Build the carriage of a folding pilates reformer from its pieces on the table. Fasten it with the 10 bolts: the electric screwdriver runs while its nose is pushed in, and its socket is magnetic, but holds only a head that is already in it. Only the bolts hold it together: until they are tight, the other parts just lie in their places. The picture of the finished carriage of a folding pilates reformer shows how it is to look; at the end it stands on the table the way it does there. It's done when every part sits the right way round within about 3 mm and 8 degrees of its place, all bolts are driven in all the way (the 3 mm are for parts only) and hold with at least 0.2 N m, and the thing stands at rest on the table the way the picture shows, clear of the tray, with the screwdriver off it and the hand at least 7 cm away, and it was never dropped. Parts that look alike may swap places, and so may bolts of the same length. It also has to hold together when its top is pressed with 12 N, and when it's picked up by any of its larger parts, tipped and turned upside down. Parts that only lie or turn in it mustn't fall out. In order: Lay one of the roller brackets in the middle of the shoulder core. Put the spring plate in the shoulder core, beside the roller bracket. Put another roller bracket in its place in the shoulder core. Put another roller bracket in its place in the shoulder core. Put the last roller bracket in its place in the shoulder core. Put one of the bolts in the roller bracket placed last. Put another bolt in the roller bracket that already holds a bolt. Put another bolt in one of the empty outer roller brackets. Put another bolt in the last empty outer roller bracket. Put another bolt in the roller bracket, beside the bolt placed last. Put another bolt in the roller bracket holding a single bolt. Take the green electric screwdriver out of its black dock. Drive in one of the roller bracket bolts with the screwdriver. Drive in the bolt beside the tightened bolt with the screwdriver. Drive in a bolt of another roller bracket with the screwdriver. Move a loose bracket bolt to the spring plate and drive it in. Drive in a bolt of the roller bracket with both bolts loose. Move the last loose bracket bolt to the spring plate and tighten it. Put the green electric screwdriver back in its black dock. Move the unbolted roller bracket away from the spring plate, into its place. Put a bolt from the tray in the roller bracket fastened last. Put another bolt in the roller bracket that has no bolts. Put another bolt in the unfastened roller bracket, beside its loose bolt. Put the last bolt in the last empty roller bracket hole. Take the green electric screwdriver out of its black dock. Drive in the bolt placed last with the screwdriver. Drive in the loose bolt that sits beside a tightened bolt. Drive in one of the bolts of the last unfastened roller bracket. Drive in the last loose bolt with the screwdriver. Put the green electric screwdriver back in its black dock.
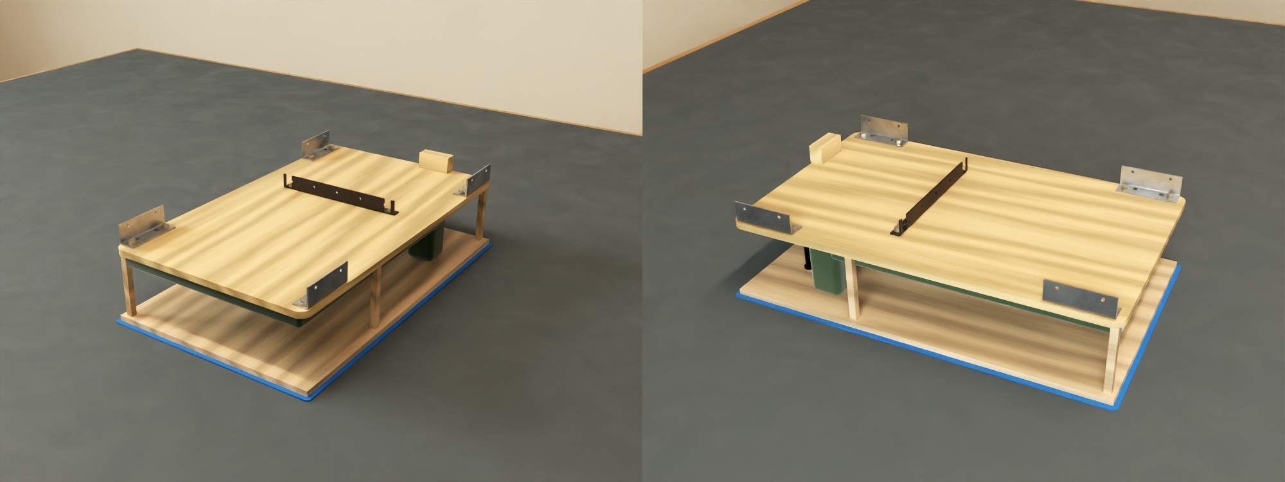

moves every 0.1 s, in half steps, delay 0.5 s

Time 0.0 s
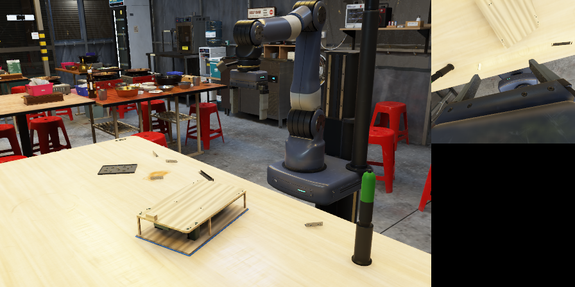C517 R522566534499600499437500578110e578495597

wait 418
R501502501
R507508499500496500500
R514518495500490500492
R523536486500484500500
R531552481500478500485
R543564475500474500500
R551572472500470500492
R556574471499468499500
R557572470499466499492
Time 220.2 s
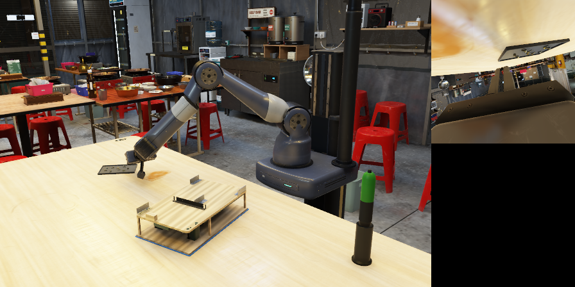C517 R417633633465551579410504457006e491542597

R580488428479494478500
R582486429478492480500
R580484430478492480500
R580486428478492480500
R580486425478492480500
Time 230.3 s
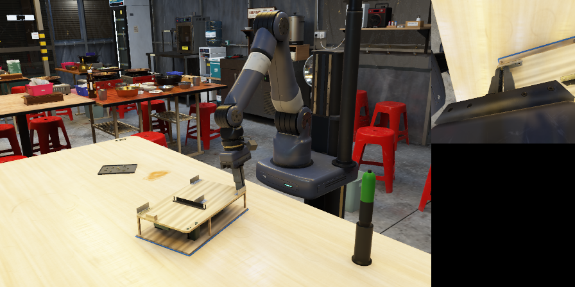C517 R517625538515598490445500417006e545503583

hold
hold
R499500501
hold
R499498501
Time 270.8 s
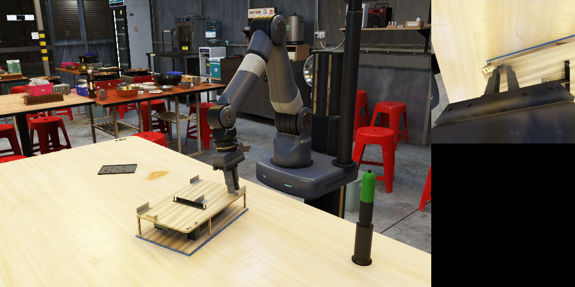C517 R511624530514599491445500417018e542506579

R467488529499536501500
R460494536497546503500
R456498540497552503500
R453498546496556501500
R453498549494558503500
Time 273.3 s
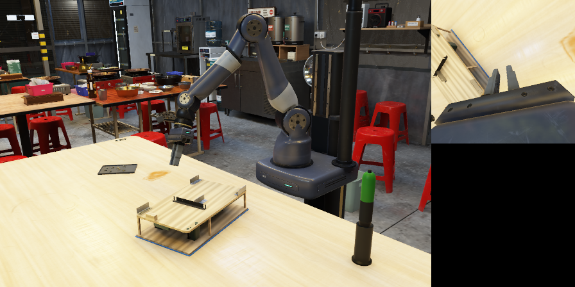C517 R459618578475588459455527585018e530505607

R453498546472546483500
R454498545469546483500
R454498545468546481500
R451498545468544481500
R450498543468542481500
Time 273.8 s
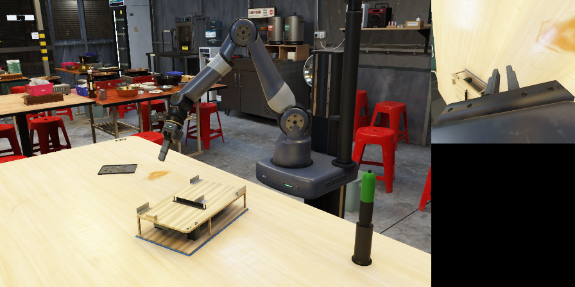C517 R446617590466581452502551586018e523508614

R451498545466542480500
R453496546465540478500
R455494546465538478500
R457494545465538478500
R458496543464536477500
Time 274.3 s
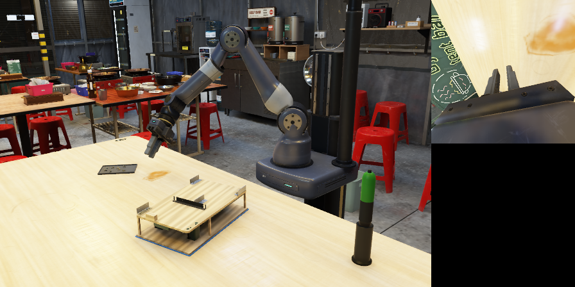C517 R433617602457573446545569557018e515514622

R457496542464536477500
R456498543461536477500
R454496542461534477500
R451496545459532475500
R450496543459530475500
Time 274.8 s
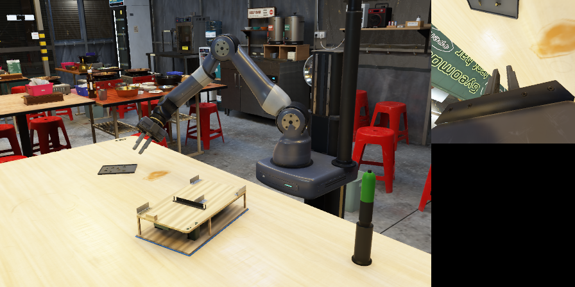C517 R418616616449563441575566505018e507524632

R451500545458530474500
R456502540461526474500
R463506536465522478500
R471518528472520483500
R480536519479514487500
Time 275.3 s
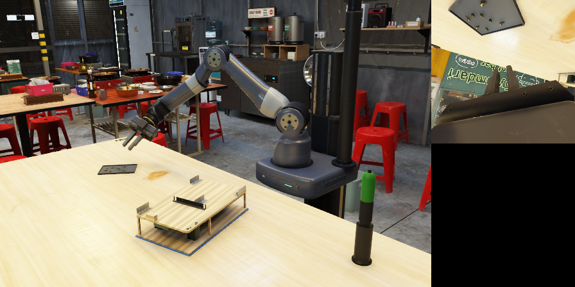C517 R406615627443553437582543463018e501533639

R486554511489508494500
R491566506496504499500
R499560501
R501548499
R503532497
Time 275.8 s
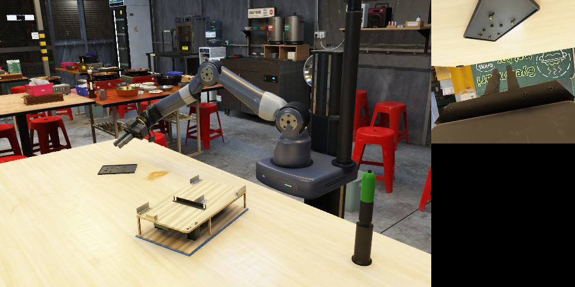C517 R395618638439543434576507435018e495548646

R503518497
R503510500
R503504500
hold
hold
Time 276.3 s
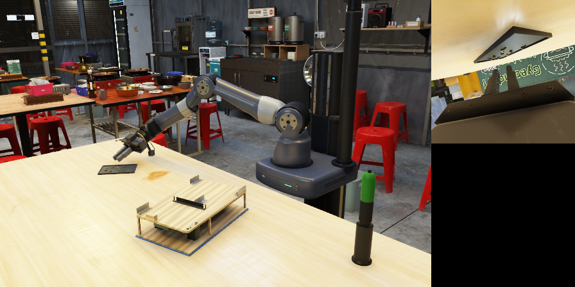C517 R393634639438541433573501432018e491561648

hold
hold
hold
hold
hold
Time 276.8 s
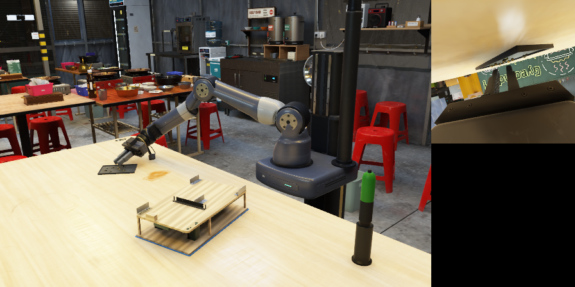C517 R393637639438541434573501432018e490562649

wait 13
R501498499500500500497
R503500497
R503502494500500500495
R504504493500502500500
R503508492500504500500
R504510493
R504512496
R503508500
R503504500
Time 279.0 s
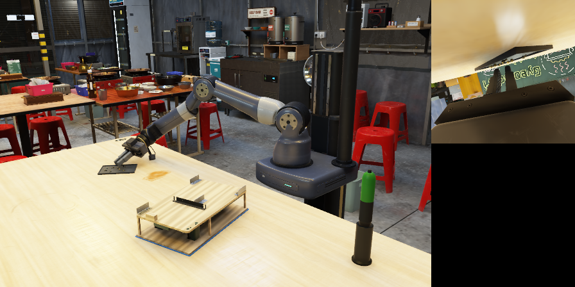C517 R393637639438541434573501432012e490562648

R503502500
hold
hold
hold
hold
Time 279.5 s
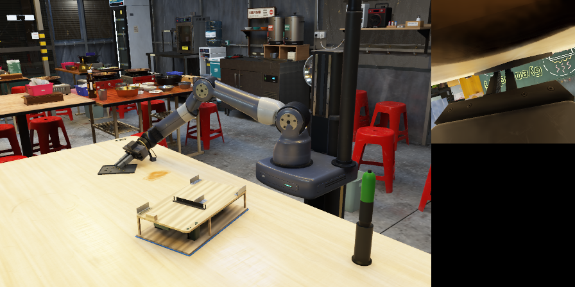C517 R394640638437541435572501431012e490563648

hold
hold
hold
hold
R500502497
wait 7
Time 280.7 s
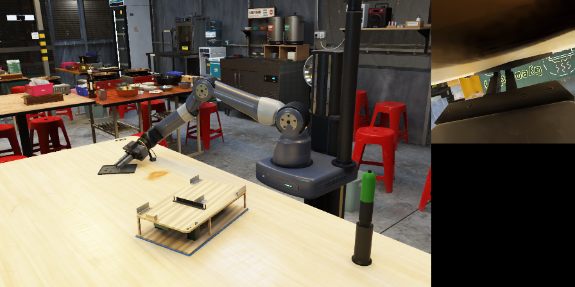C517 R393640638437541434572501431012e490563648

hold
R501502499500500500488
hold
hold
hold
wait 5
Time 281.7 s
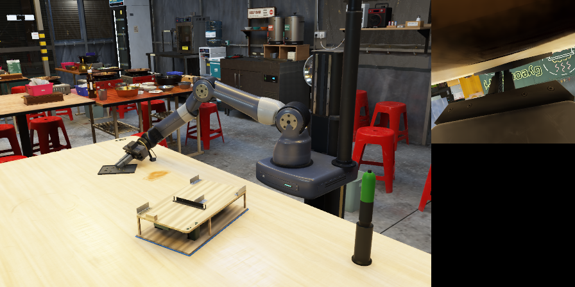C517 R394640637437541434572501431006e490563648

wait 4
R500498500
R501496499
R501488499
R504478499
R510474493506498500500
R519474485511496503500
R532478469521492505500
R545484454528488506500
R553482440535486508500
R562480432541482508500
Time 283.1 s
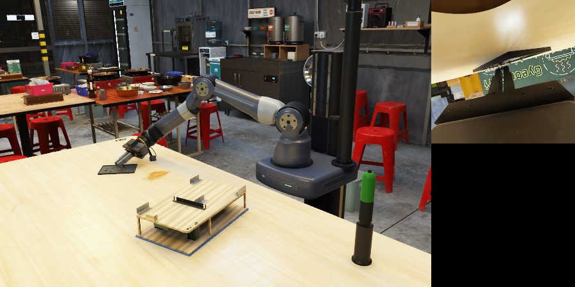C517 R394636637437542435572502431006e491559647

R568478429545480506500
R570480432544478505500
R570482435541476505500
R567486437541474505500
R567486435541472502500
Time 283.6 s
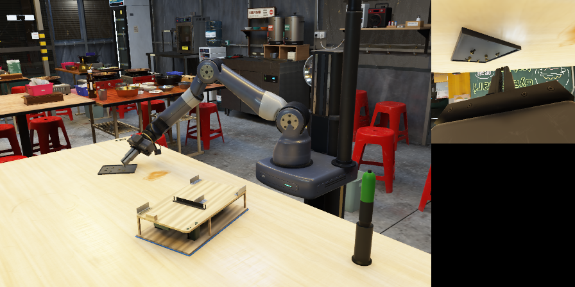C517 R405632626440554441578522441006e495544640

R569482427541472502500
R566482427540472501500
R566486430538470499500
R569488433537470498500
R572488436535470496500
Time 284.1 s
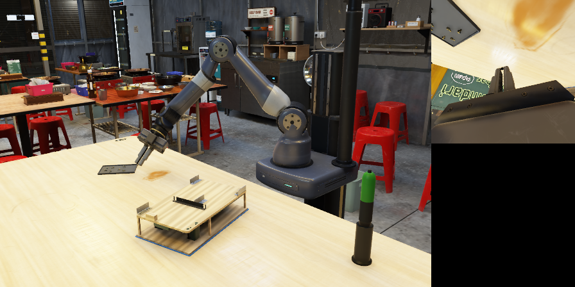C517 R425627605450574456586545478006e509519621

R573486435535466493500
R570484435535466493500
R567484437534466492500
R569484436533464491500
R569484439531464489500
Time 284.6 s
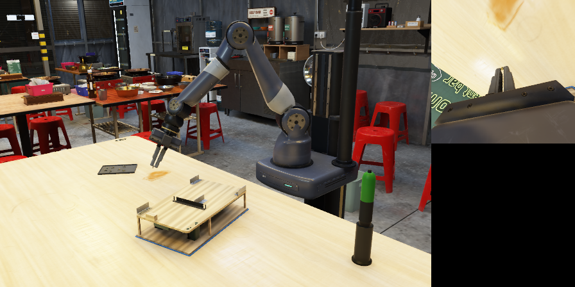C517 R444623586460588473587546520006e523508607

R570482440530464488500
R566484439528466486500
R560486439527466485500
R549494450520472486500
R540502464514480489500
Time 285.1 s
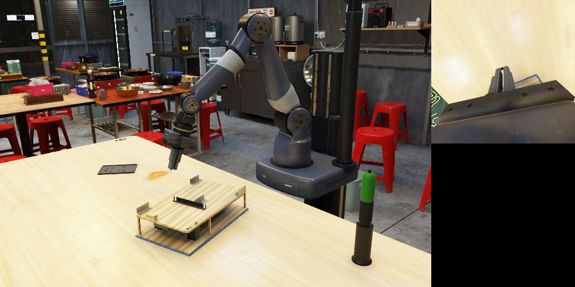C517 R463618567473596491576527560006e535504596

R527510479509488492500
R513514490504494496500
R503512497
R500508500
R499506501
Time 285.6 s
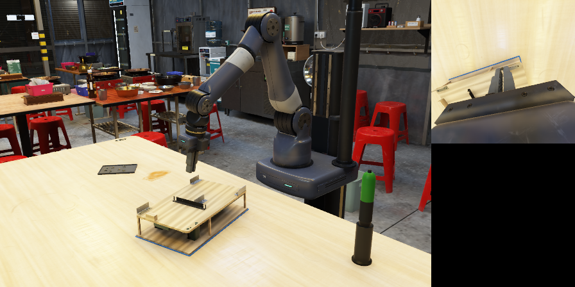C517 R477616553484598506559504581006e539504588

R500504503
R500502503
hold
hold
hold
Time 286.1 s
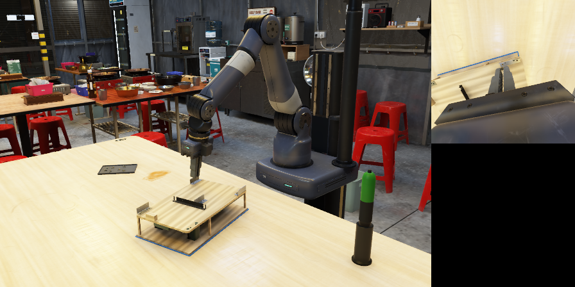C517 R479619551486599509555500583006e537505585

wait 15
R501500501
R501504501
R501506501
R499506501
R499506501
R500508500500500503500
R500508500
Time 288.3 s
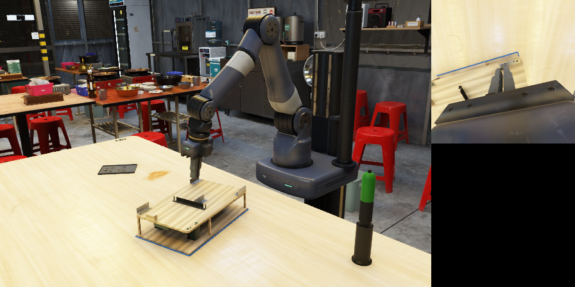C517 R480620551486599509555500583006e537506585

R500508503
R500508503
R501508501
R501508501
R500508500
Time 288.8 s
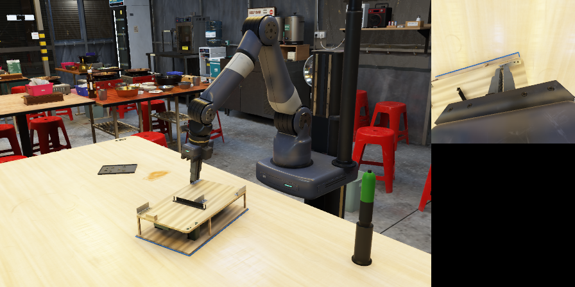C517 R479622551485598509555501583006e536506584

R500508500
R501506501
hold
hold
hold
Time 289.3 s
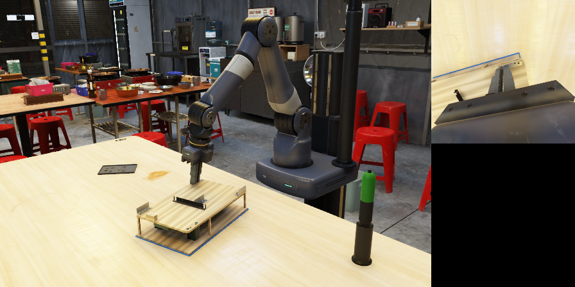C517 R479624551485598509555501583006e535507583

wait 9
R504502501
hold
R504504501
hold
hold
hold
hold
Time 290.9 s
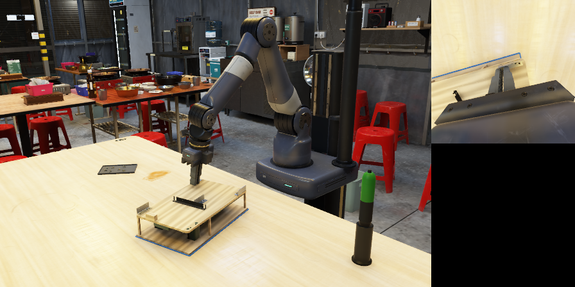C517 R479625551485598509555501583006e534507583

hold
hold
hold
R499504501
hold
R499504501
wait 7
R501502501
R501502501500500500515
R501502501500500500505
hold
hold
R500500500500500500504
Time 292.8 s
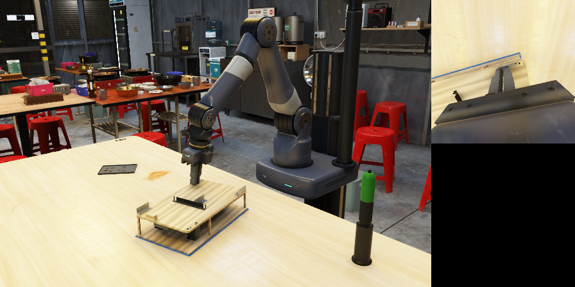C517 R479625551485598509555501583006e534507582

hold
R501500501500500500503
R501498501
R504494501
R504490499
R504490499
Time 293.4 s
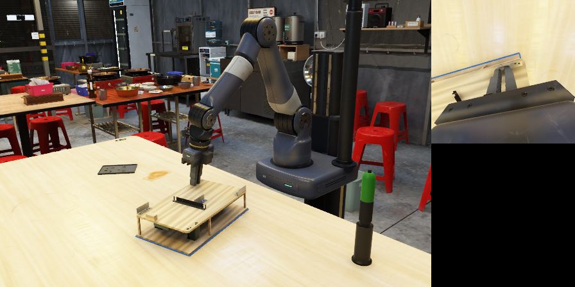C517 R479626551485598509555501583015e534508582

hold
hold
hold
hold
hold
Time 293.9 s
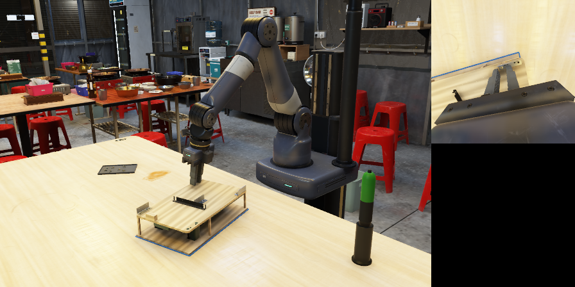C517 R480625551485598509555501583018e535507583

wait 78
R501494501
R501488501
R500476500
R499466501
R493464510496504501500
R483468520491512506500
R466480536487520510500
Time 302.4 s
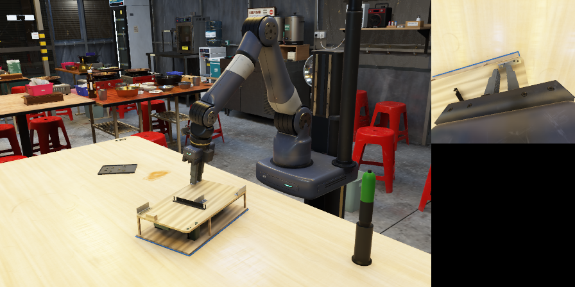C517 R480623551485598509555500583018e536507583

R450494549481528512500
R438506557476536515500
R433514563473538518500
R431518567469540516500
R431516570467542515500
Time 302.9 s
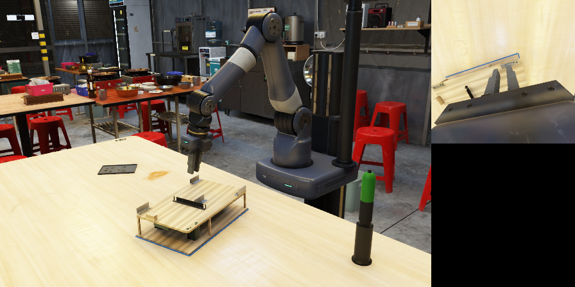C517 R476615555482598505562508578018e539503589

R431516567466540514500
R430518565464538512500
R427518568463538511500
R427514568462538509500
R427512571460536508500
